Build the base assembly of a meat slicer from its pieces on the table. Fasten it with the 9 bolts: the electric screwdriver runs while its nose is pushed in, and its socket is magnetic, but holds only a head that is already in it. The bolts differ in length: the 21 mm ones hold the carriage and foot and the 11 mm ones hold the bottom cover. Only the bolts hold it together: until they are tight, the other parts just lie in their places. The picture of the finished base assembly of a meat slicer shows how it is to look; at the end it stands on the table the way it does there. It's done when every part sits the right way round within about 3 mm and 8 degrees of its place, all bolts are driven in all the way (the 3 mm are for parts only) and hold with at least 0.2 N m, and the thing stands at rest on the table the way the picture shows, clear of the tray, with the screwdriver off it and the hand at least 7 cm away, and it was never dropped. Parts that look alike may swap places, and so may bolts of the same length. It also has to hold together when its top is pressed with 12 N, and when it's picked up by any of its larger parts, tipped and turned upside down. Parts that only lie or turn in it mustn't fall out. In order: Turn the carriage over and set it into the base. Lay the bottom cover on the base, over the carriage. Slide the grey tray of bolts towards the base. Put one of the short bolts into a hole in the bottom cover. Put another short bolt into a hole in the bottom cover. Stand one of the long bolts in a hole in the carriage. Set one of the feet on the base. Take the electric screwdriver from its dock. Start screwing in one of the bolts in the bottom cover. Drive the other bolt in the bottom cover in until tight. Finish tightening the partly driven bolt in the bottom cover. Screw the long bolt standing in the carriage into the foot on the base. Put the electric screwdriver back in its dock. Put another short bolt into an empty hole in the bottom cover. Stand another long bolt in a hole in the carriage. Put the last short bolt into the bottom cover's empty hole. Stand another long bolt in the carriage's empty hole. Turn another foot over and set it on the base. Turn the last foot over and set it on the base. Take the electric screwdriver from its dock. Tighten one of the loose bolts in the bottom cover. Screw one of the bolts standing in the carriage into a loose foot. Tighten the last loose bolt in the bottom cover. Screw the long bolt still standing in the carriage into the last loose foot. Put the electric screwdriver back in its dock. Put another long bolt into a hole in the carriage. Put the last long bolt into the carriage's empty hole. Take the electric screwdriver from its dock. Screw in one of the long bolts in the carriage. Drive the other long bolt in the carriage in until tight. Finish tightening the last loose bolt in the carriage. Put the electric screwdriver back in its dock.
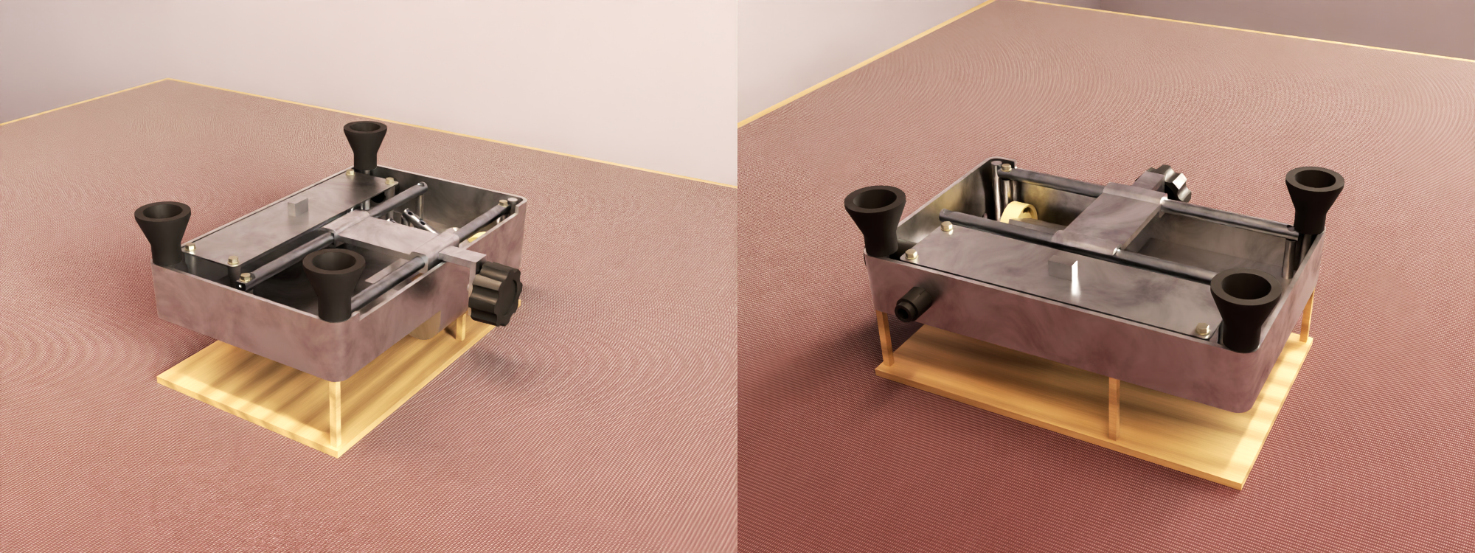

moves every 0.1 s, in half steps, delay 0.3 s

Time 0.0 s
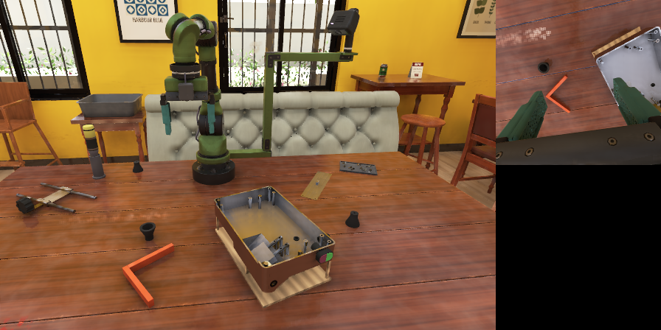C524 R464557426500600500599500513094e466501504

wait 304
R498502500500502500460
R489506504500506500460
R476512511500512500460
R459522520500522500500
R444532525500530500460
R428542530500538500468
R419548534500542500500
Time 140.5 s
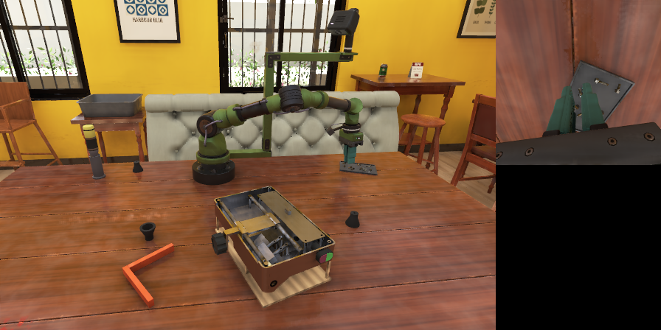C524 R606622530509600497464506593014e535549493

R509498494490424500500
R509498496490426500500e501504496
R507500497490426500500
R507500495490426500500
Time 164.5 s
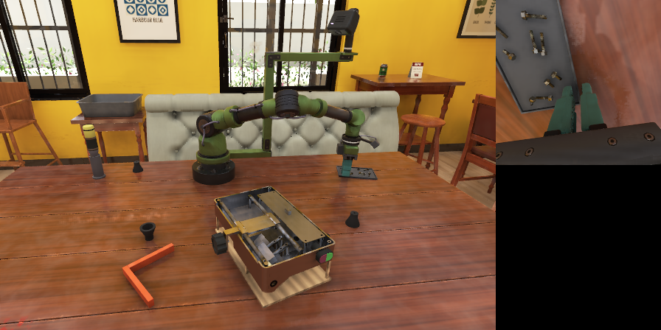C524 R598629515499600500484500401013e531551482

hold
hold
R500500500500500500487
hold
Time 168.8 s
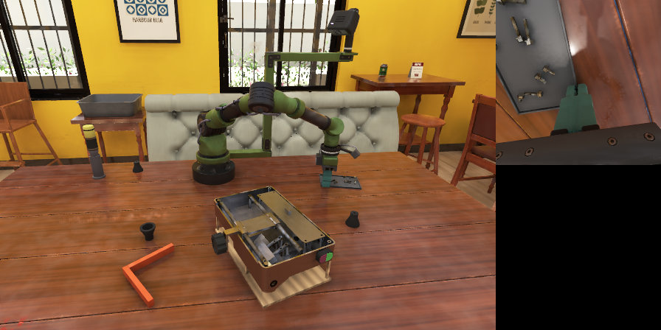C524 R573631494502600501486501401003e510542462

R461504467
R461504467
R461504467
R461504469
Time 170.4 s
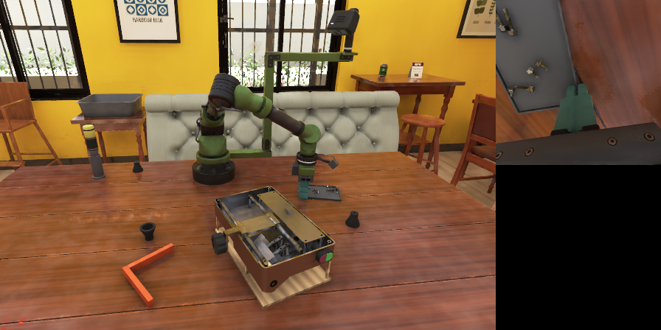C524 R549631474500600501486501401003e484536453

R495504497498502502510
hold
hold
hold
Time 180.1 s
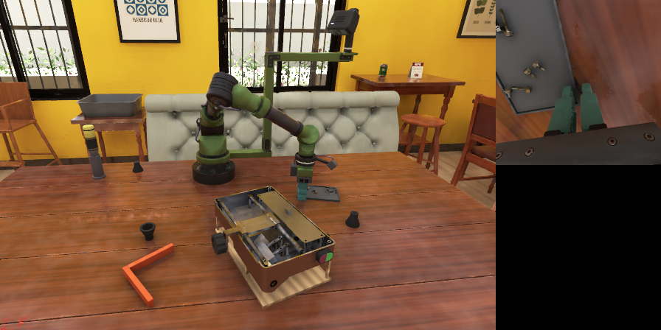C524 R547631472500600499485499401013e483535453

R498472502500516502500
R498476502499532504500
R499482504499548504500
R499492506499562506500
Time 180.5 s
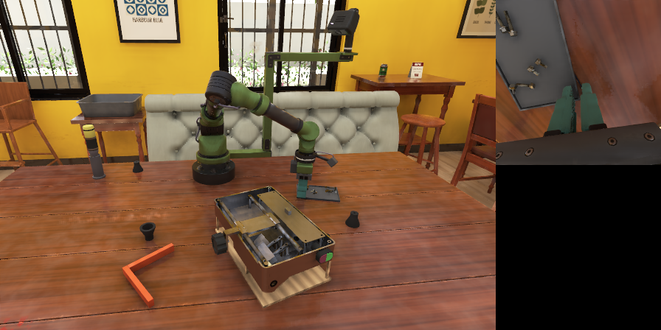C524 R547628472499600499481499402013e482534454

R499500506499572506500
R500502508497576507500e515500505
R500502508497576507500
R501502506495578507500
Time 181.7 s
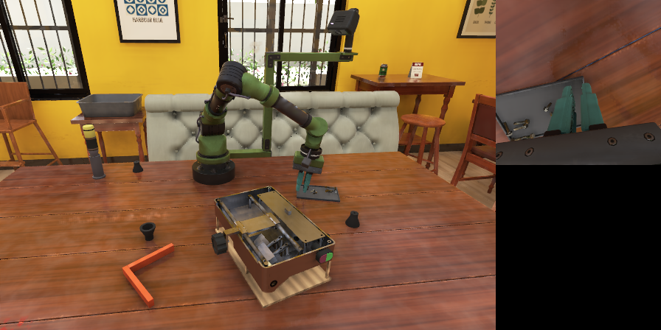C524 R547625476487599502403487521013e489529460

R503500504491576504500
R503498504489576504500
R502496502489576504500
R505496503490576502500e506492511
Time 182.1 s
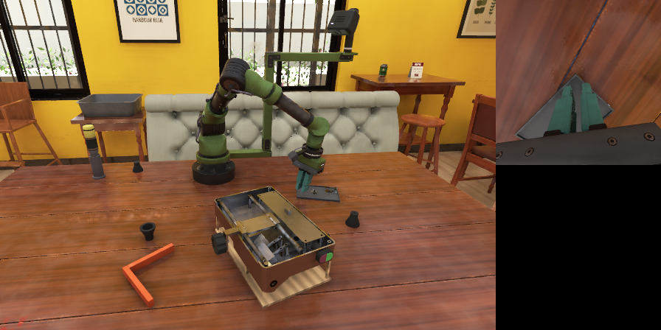C524 R548625477485599503432488572013e491527462

R507496503490576502500
R504498501488576502500
R504496501488576502500
R507494503488576500500e505490513
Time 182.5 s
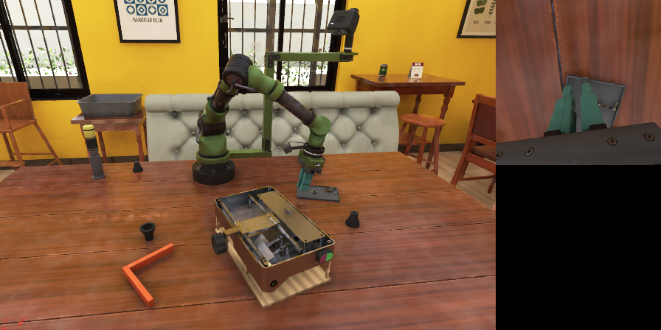C524 R548624477485599503484494599013e493525466

R509494502488578500500
R506496501490578500500
R506494501490576500500
R508494500489576498500
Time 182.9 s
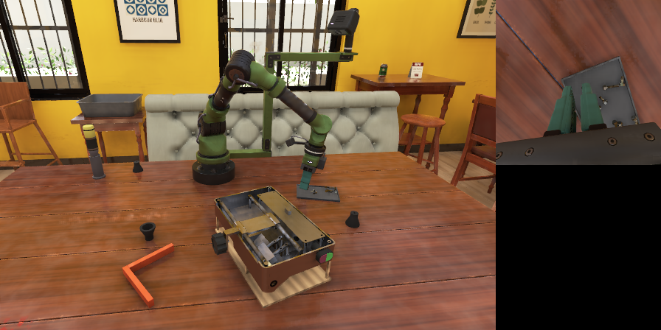C524 R550623478485599503542503591013e494522469

R510494500489576498500
R508494500491576498500e501490514
R508492500491576498500
R508492500493578497500
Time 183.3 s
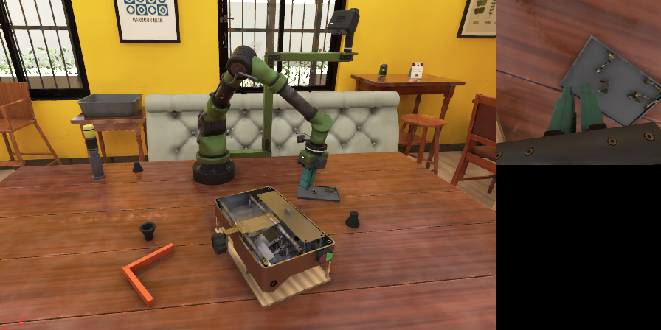C524 R551622478488599503585509551013e496519474

R511492502493578495500
R510492500493576495500
R510490500493576497500
R510490500495578497500e499492515
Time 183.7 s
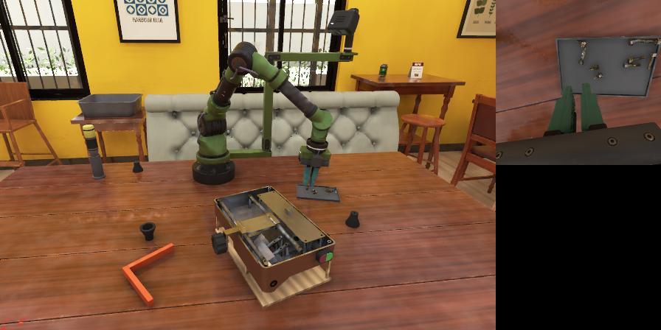C524 R553620478491600503599509494013e496517478

R510490500497576494500
R510492500497568494500
R508494500495558495500
R506494499495542497500
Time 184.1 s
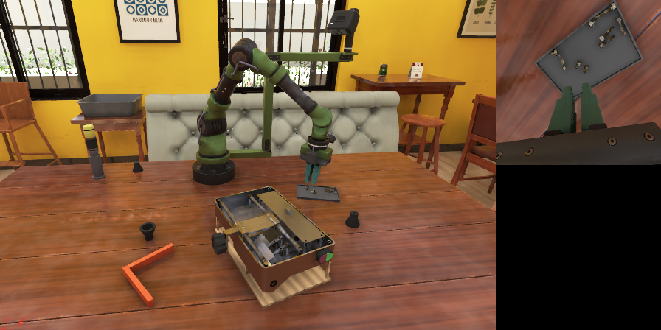C524 R556618478496600502579505439013e496514482

R504496499498526498500
R502498500500512498500
hold
R500500500500500500500
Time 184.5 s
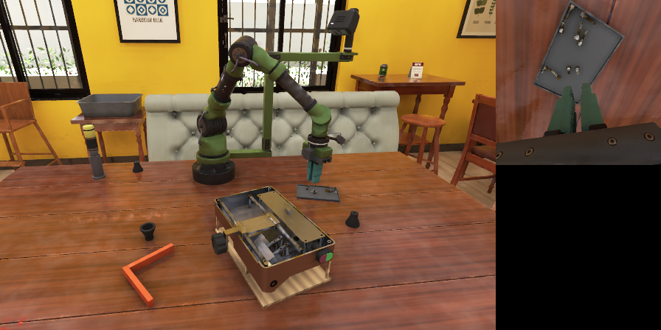C524 R557617478499600500550500413013e496512486

hold
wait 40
R500506500502500498500
R498514500505500493500
R496524499508500486500
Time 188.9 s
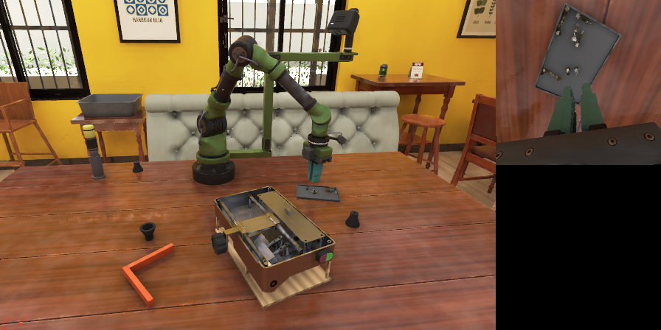C524 R558617478500600500547500412013e496512487

R498534498510500480500
R498536500512500477500
R498534498511500482500
R500528498506500489500
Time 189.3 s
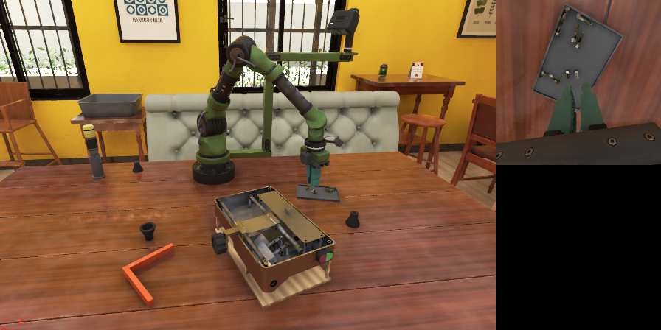C524 R557621478507600504547500412013e495512485

R500522500503500493500
R502516502
R507512503
R511506506
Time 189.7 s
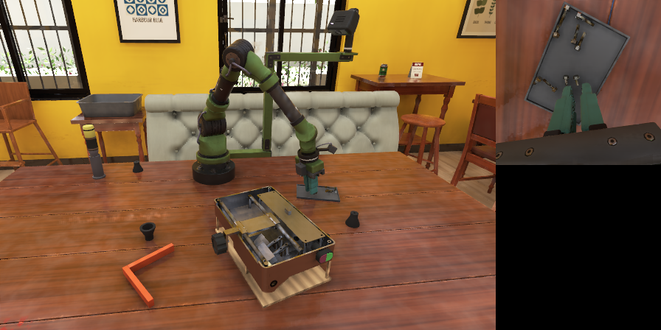C524 R557628478519598510547500412013e493515479

R514502510
R516500509
R516500509
R516500509
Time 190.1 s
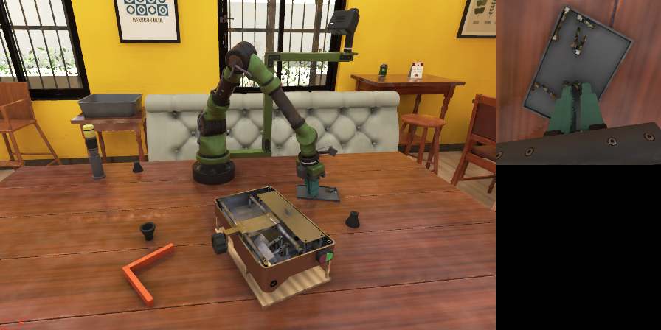C524 R559630479520597511547500412013e495516478

R516500507
R511500506
R507500505
hold
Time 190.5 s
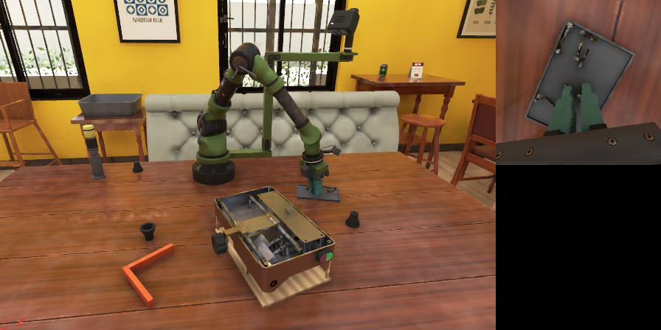C524 R562630481520597510547500412013e498517479

hold
R500500500500500500487
hold
hold
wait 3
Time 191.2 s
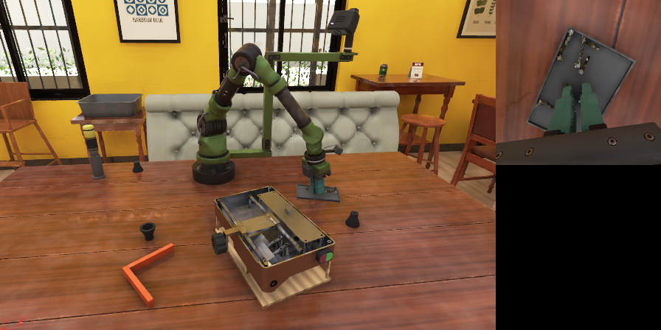C524 R564630482520597510547500412013e499518479

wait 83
R500496500
R502488500
R507480493503506495500e484496493
R515476481506516489500
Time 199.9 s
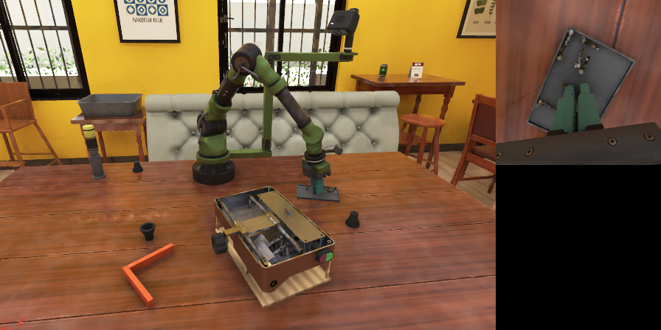C524 R564630482520597510547500412008e499518479

R524474465508530480500
R535472448509544472500
R541472429507556464500
R542472412505564460500
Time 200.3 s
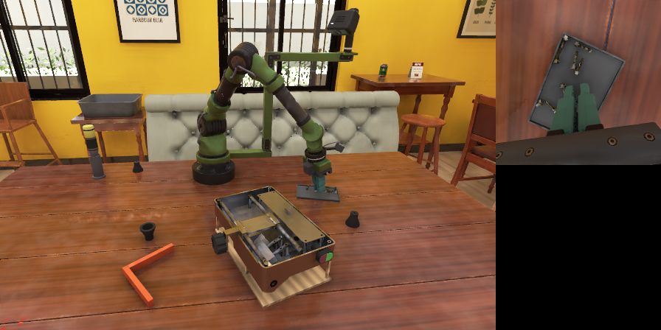C524 R565626480524596511542500409008e496517478

R534472400498566460500
R522472390493568463500
R511470386490570467500e519492525
R500468382484572470500
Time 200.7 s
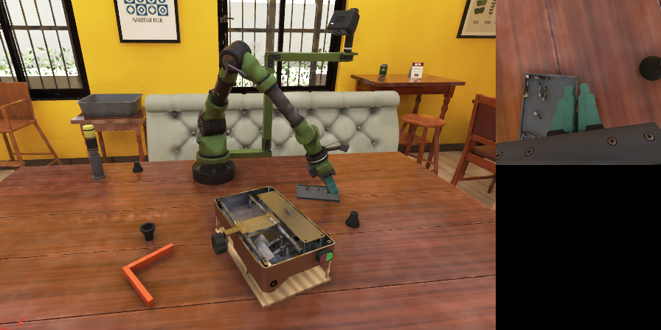C524 R574620465551586501502500400008e491516476

R484470377481574475500
R473468383479572477500
R462466387476572482500
R453466391475574486500
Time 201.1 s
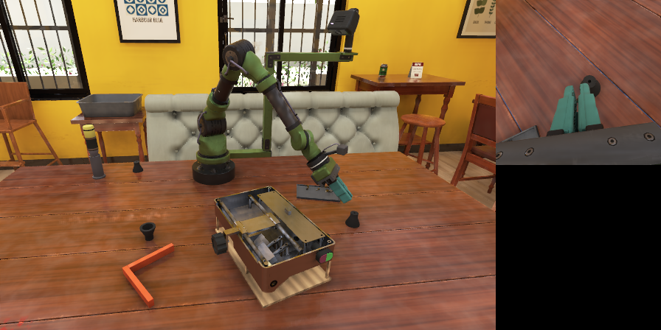C524 R577614440562570464451498413008e494515480

R444464399475574488500
R436462409476574490500
R432462419477576494500
R428466430477576498500
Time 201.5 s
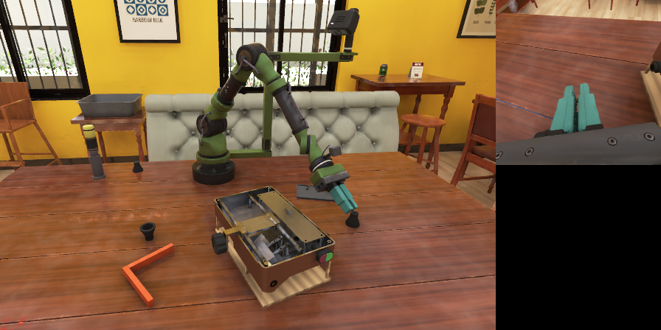C524 R569606414539552424412497453008e504517486

R435474447482566499500
R448484465486552501500
R468494480490536500500
R484502491494518501500
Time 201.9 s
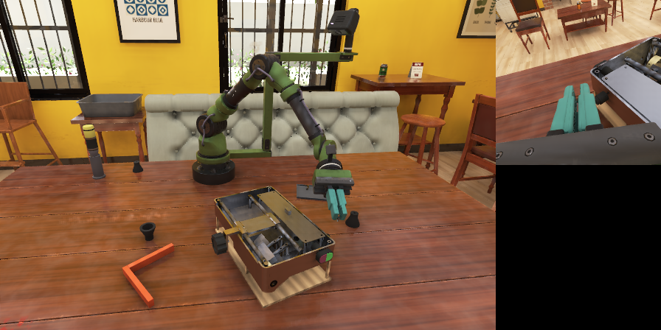C524 R553598396491536407400499509008e514525485

R493504495498508500500
R498502498
R500500500500500500500
R500500500
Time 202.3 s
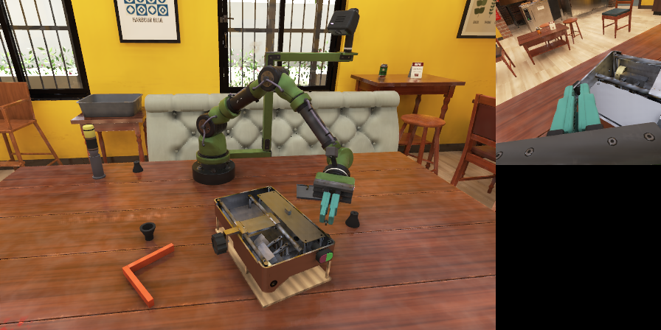C524 R545596390465528411407500537008e520532482

hold
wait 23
R497502496
R495504493
R491506485
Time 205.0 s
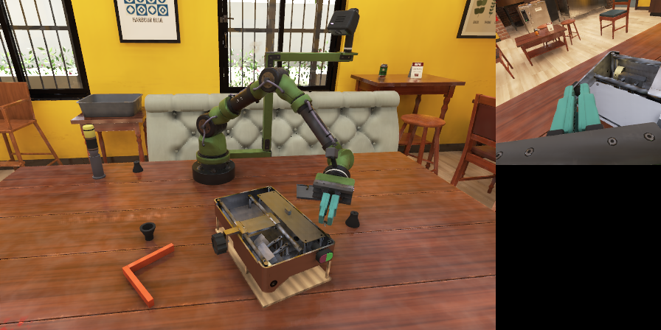C524 R545596390464528411408500538008e520532482

R490508480
R490508481
R493506487
R497506493
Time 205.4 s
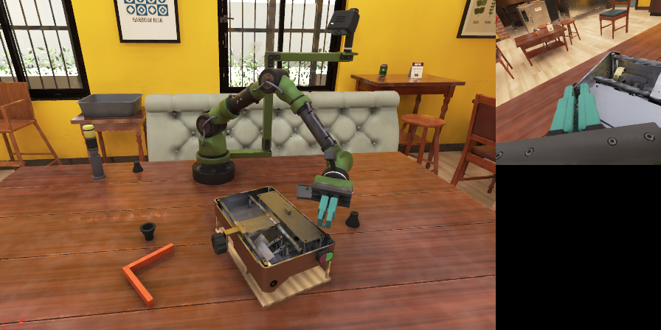C524 R543597388464528411408500538008e520533481

R498506498
R500506500
R500508500
hold
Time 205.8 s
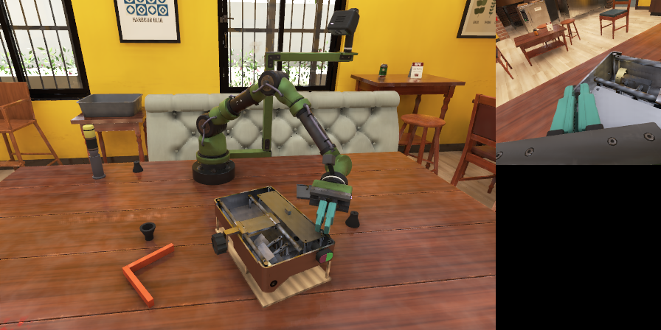C524 R542599385464528411408500538008e520534479

R500508500
hold
R498508498
R498508500493500503500
